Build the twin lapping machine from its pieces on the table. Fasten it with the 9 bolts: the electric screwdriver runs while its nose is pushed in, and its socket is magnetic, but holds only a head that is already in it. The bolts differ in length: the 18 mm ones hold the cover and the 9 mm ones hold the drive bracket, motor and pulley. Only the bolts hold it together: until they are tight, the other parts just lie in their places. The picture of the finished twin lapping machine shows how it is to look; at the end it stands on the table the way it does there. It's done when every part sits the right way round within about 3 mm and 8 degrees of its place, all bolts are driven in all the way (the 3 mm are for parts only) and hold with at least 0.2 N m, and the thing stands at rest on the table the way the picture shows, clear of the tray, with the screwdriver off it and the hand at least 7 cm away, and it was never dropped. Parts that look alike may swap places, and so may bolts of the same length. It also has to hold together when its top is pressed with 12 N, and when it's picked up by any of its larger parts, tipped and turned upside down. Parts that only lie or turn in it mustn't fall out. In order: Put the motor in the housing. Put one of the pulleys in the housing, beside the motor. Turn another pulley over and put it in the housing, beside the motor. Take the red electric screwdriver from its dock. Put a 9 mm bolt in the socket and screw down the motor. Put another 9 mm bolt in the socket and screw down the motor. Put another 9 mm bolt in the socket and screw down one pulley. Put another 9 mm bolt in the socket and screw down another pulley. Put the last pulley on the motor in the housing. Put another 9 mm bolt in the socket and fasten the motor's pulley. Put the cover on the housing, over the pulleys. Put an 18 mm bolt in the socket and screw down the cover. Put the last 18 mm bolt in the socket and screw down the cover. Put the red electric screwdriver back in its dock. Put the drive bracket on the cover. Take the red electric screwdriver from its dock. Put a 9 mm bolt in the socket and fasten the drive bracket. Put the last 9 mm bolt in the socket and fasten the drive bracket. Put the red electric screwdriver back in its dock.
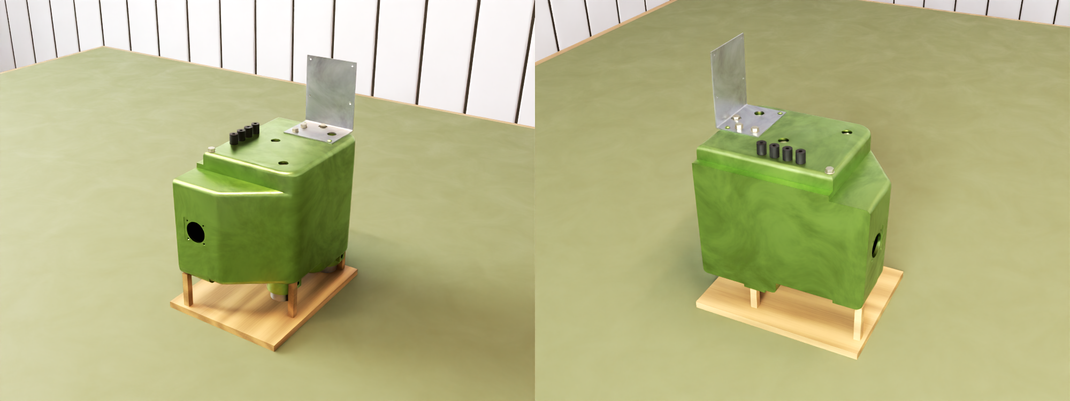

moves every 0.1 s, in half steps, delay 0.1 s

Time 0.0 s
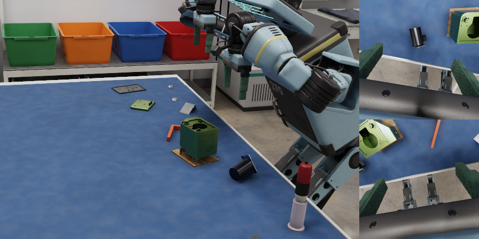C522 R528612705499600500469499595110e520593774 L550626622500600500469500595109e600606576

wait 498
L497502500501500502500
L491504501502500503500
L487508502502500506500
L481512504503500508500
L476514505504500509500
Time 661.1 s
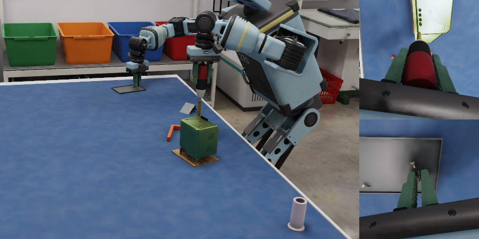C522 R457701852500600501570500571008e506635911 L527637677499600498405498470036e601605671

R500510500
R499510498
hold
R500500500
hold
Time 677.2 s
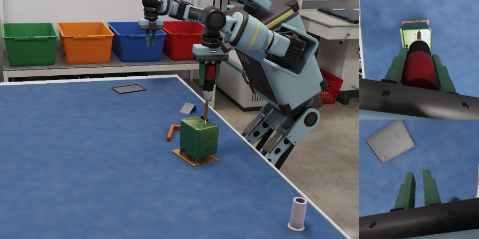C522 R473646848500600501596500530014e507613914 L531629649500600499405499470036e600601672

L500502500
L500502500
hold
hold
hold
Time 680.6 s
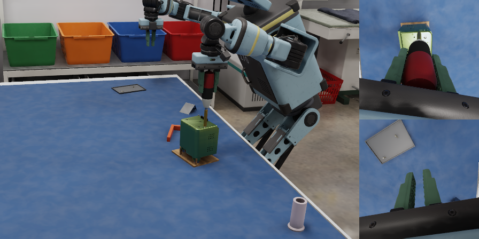C522 R473646848500600501596500530014e507613914 L531636650499600498405499470036e601604671

hold
L500510500
hold
L500512500
hold
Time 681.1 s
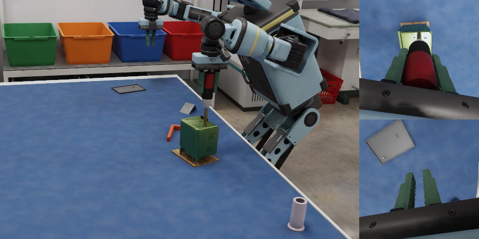C522 R473646848500600501596500530014e507613914 L531636650499600498405499470036e602604671

hold
hold
hold
L499512498
hold
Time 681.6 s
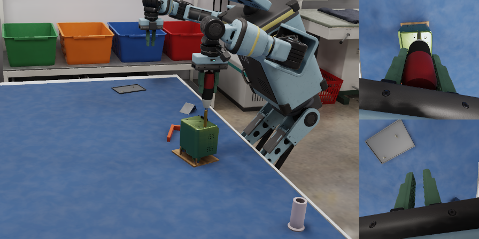C522 R473646848500600501596500530014e507613914 L531636650499600498405499470036e602604671

hold
hold
hold
L502512499
hold
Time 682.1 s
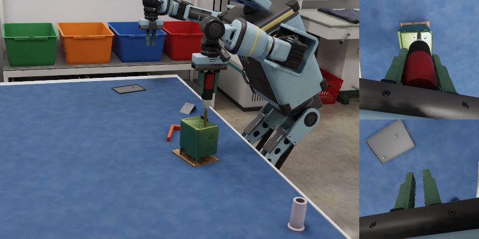C522 R473646848500600501596500530014e507613914 L531636650500600499405499470036e601604671

hold
hold
hold
L500512500
hold
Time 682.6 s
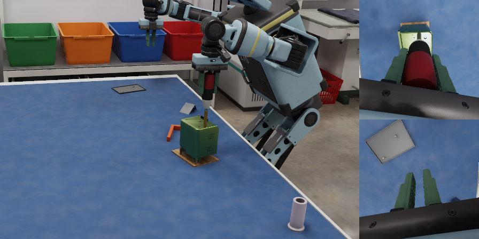C522 R473646848500600501596500530014e507613914 L531636650499600498405499470036e602604671

hold
hold
hold
hold
L500512500
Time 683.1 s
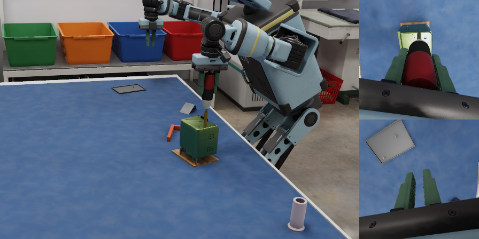C522 R473646848500600501596500530014e507613914 L531637650499600499405499470036e602605671

hold
hold
hold
hold
hold
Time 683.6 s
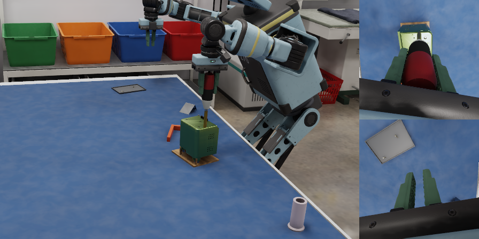C522 R473646848500600501596500530014e507613914 L531637650499600498405499470036e602605671

hold
L500512500
hold
hold
Le476574495
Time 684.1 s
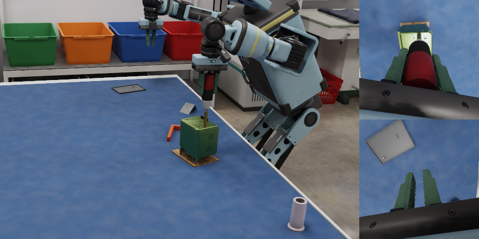C522 R473646848500600501596500530014e507613914 L531637650499600499405499470036e602605671

hold
hold
L502510496
L500508500
L500508500
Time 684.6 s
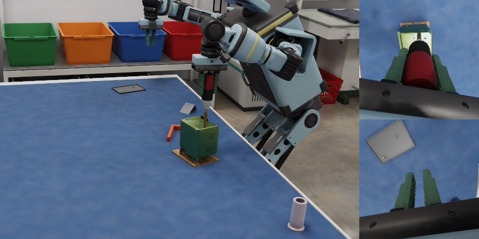C522 R473646848500600501596500530014e506614913 L531637649499600499405499470036e598613671

L500510500
L500512500
hold
hold
hold
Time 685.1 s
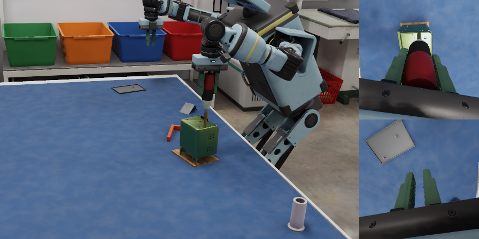C522 R473646848500600501596500530014e506614913 L531637650499600498405499470036e599613671

hold
hold
hold
hold
hold
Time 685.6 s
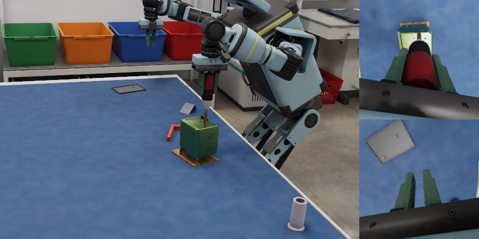C522 R473646848500600501596500530014e506614913 L531637650499600498405499470036e599613671

hold
hold
hold
hold
hold
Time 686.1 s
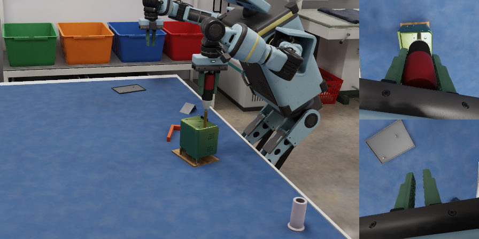C522 R473646848500600501596500530014e506614913 L531637650499600498405499470036e599613671

hold
hold
hold
hold
hold
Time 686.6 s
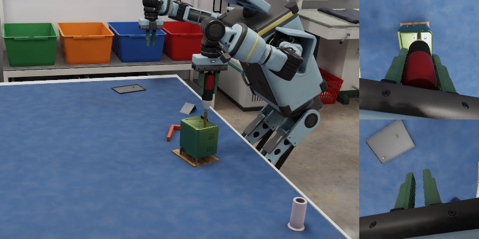C522 R473646848500600501596500530014e506614913 L531637650499600498405499470036e599613671

hold
hold
hold
hold
hold
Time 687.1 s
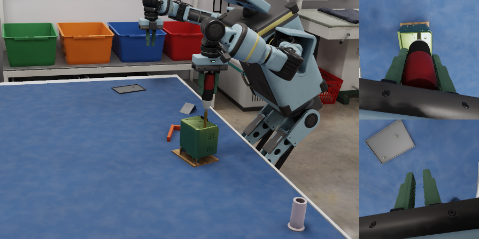C522 R473646848500600501596500530014e506614913 L531637650499600498405499470036e599613671

hold
hold
hold
hold
hold
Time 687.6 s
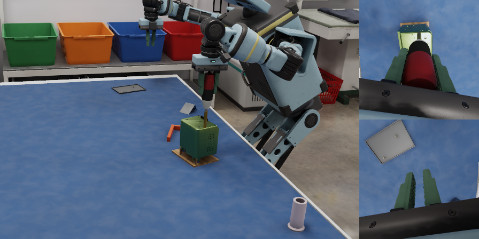C522 R473646848500600501596500530014e506614913 L531637650499600498405499470036e599613671

hold
hold
hold
hold
hold
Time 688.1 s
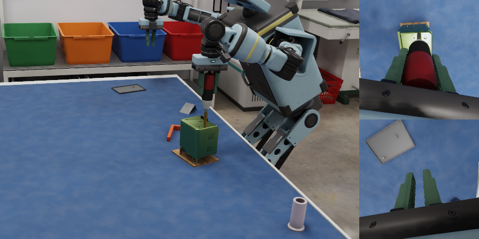C522 R473646848500600501596500530014e506614913 L531637650499600498405499470036e599613671

hold
hold
hold
hold
hold
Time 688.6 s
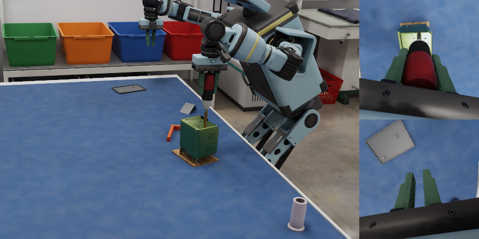C522 R473646848500600501596500530014e506614913 L531637650499600498405499470036e599613671

hold
hold
hold
hold
hold
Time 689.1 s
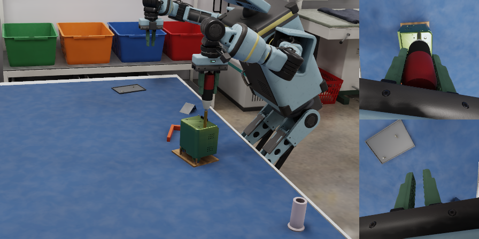C522 R473646848500600501596500530014e506614913 L531637650499600498405499470036e599613671

hold
hold
hold
hold
hold
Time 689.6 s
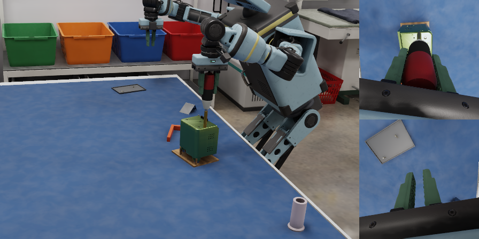C522 R473646848500600501596500530014e506614913 L531637650499600498405499470036e599613671

hold
hold
hold
hold
hold
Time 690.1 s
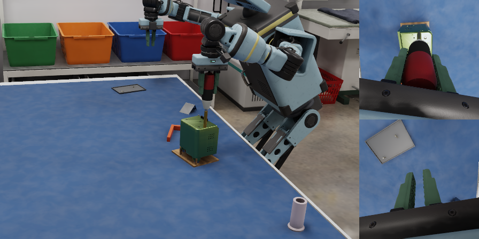C522 R473646848500600501596500530014e506614913 L531637650499600498405499470036e599613671

hold
hold
hold
hold
hold
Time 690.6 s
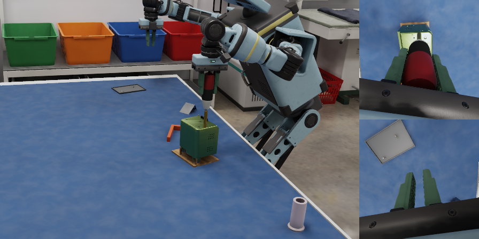C522 R473646848500600501596500530014e506614913 L531637650499600498405499470036e599613671

hold
hold
hold
hold
hold
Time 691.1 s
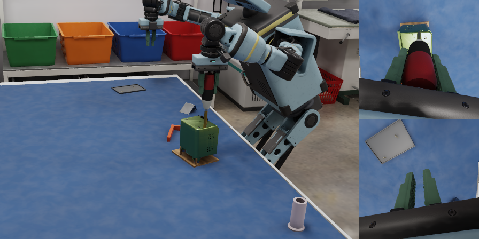C522 R473646848500600501596500530014e506614913 L531637650499600498405499470036e599613671

hold
hold
hold
hold
L500506500
